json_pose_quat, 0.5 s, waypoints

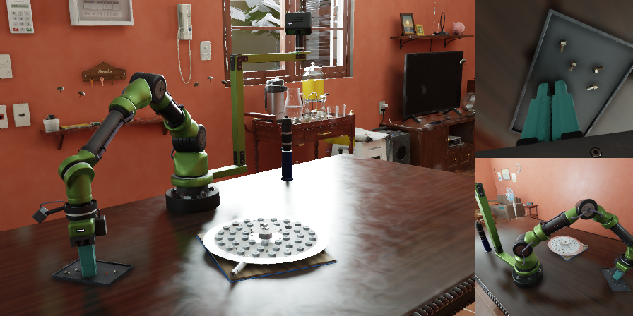R 272 -445 776, 1 2 -100, -89 45 0, 6. Camera 1256 -786 1228, -77 60 -21, 62 79 -3
{"arm": {"position": [0.272, -0.445, 0.776], "rotation": [0.012, -0.525, 0.851, 0.006], "gripper": 0.006}}

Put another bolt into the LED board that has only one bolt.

{"arm": {"position": [0.275, -0.439, 0.775], "gripper": 0.020}}
